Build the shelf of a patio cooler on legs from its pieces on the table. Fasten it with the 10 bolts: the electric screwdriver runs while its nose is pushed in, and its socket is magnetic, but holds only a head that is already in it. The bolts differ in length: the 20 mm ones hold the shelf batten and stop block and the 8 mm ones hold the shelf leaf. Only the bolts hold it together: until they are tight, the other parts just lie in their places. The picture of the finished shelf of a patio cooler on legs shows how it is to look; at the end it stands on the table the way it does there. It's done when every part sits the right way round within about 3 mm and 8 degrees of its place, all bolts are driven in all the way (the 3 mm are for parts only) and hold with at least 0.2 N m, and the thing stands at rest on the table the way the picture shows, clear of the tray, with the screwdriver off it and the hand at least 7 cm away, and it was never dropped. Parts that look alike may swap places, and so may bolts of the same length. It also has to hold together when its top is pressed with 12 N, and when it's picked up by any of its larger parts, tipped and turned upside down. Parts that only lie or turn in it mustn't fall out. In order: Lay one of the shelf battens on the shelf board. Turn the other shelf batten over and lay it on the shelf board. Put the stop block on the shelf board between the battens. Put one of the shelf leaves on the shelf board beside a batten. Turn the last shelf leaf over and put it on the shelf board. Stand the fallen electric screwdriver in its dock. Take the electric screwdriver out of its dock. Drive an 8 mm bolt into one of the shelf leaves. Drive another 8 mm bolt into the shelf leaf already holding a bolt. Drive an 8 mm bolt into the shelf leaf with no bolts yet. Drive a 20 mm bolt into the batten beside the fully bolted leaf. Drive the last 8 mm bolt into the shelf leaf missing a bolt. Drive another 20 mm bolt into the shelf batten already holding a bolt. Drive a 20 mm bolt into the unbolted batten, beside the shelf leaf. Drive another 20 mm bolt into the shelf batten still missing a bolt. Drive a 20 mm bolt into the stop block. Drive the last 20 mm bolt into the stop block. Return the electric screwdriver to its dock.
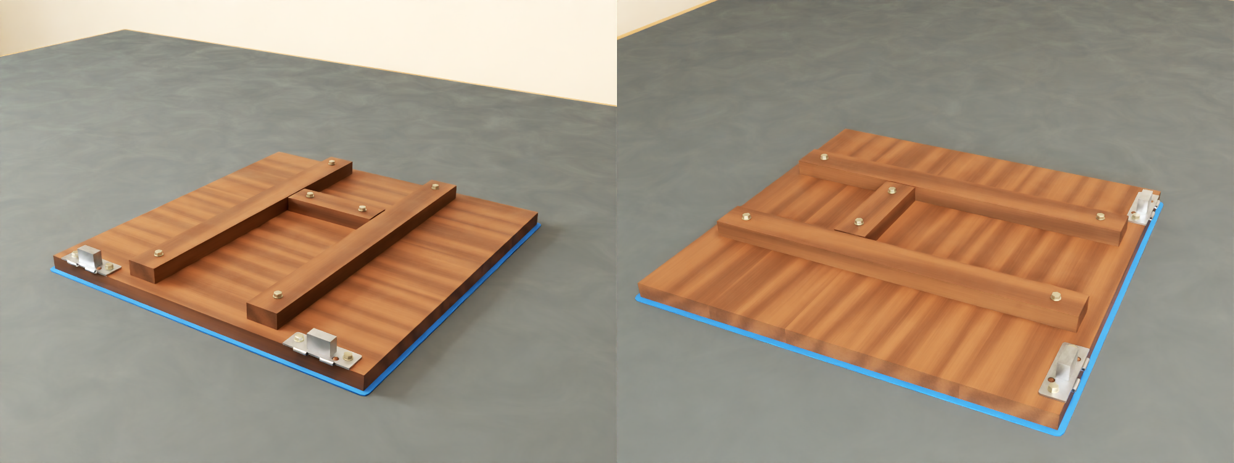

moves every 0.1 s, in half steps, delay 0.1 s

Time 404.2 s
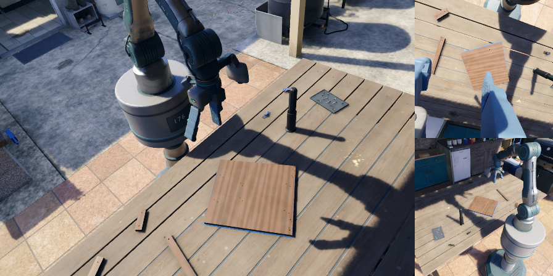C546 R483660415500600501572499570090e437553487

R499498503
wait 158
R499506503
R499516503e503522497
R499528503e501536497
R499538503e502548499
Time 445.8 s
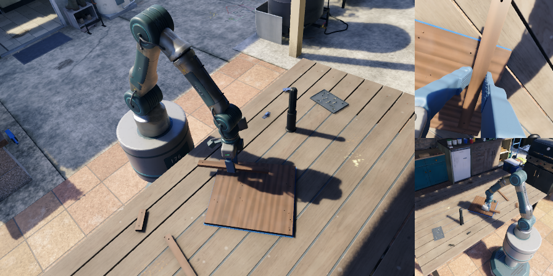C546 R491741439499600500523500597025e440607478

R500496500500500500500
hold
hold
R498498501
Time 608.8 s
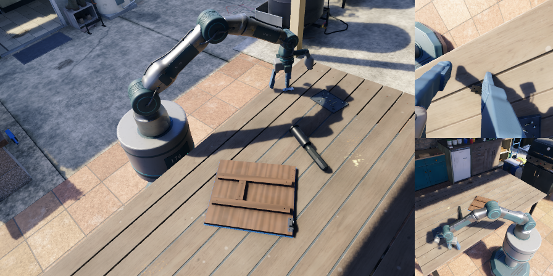C546 R564751563500600500600500504062e483643536

R499498492
R499494492
R497492492
R496492493
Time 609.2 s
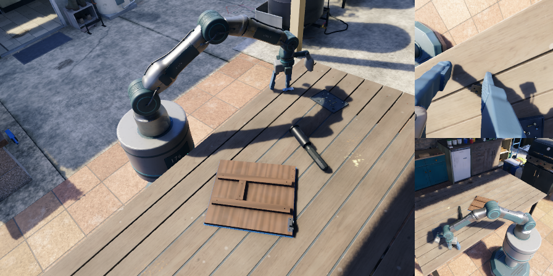C546 R564752562500600500600500504062e484643535

R497492492
R497494492
R497494492
R497494492
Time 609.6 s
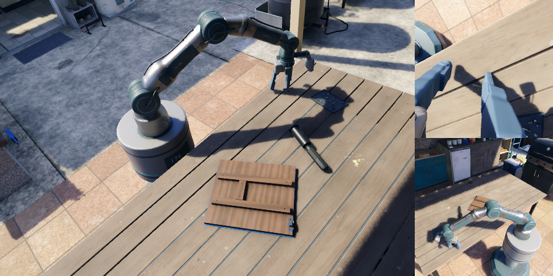C546 R564751561500600500600500504062e483642534

R497492492
R497490492
R498484494
R499476498
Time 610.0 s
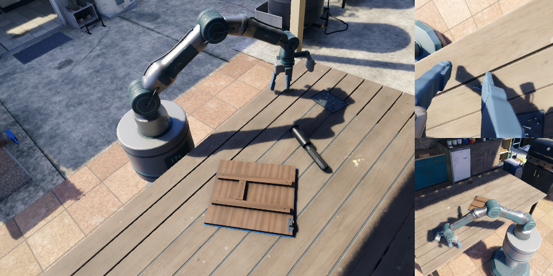C546 R564750559500600500600500504062e483641533

R498478501
hold
R497496499
R497496499
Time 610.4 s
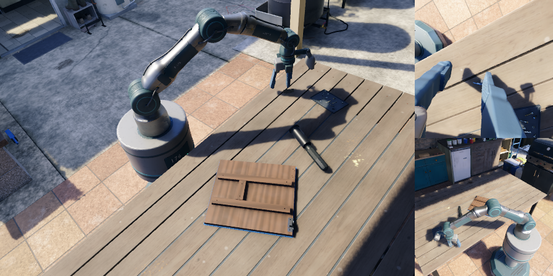C546 R564747559500600500600500504062e482640533

hold
hold
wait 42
R507490489497500499500
R519482476495498497500
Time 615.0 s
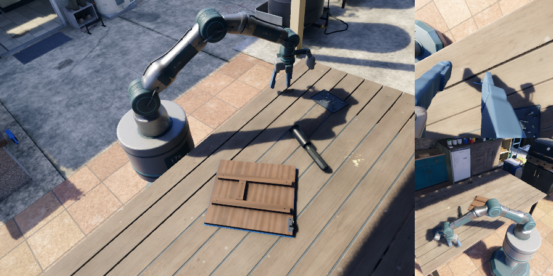C546 R564746559500600500600500504062e482640533

R530484464490496495500
R535490459483496493500
R530496463482496491500
R520498472487496492500
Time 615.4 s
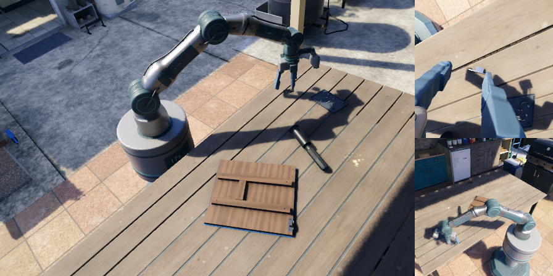C546 R570744552503600493600498506062e484642532

R509498484
hold
R499496498497500499500
hold
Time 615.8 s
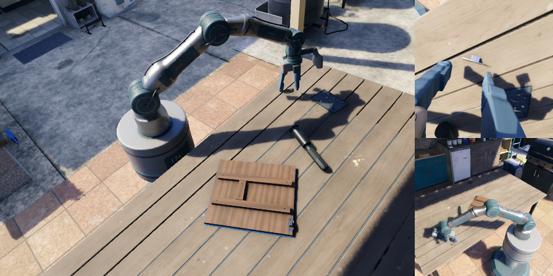C546 R573744548506599487600495508062e485643532

hold
hold
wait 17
R497498505
R498502520
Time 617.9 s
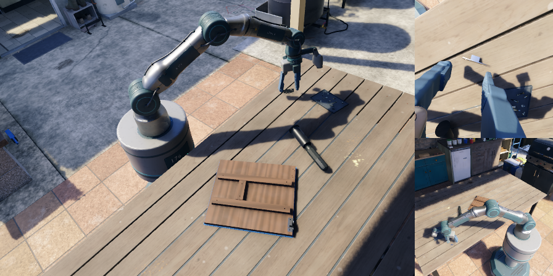C546 R573744548506599486600495508062e485643532

R498506532500502500500
R499508534
R499508528500502500500
R497512516
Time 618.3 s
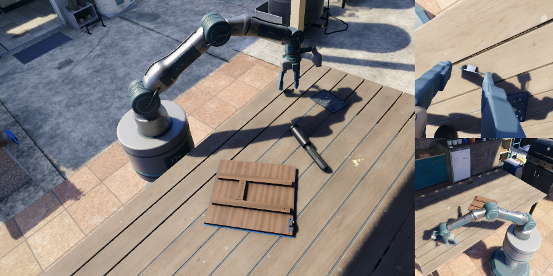C546 R574746554506599486600495507062e485646535

R498516507
R500516500
R499514498
hold
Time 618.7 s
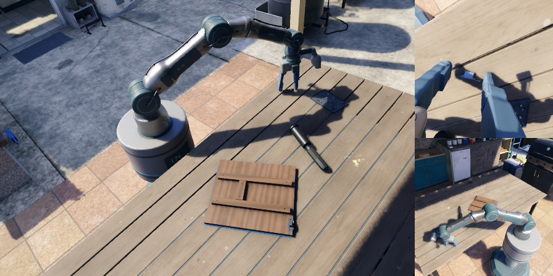C546 R574750556506599486600495507062e486649536

hold
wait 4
R496498499
R492500501
R492502501
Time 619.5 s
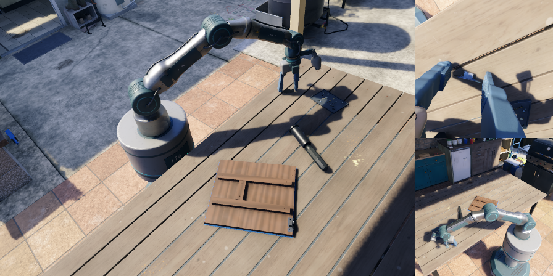C546 R574751555506599486600495507062e487649536

R494502500
R496502499
R496502499
R498496501
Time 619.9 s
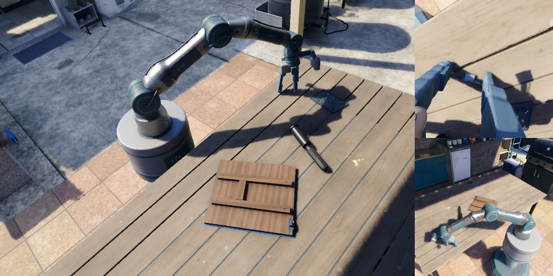C546 R573752555506599486600495507062e486649536

R497496499
hold
hold
hold
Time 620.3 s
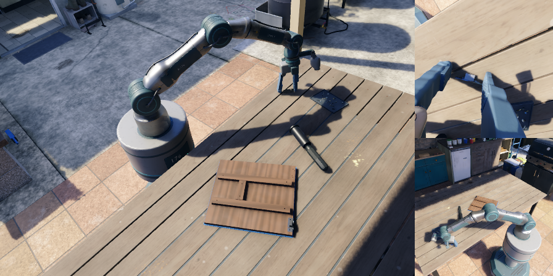C546 R573752555506599486600495507062e486649536

hold
R496498501500500500460
R496498501500500500460
R496496501500500500460
R497496499500500500490
R497496499500500500490
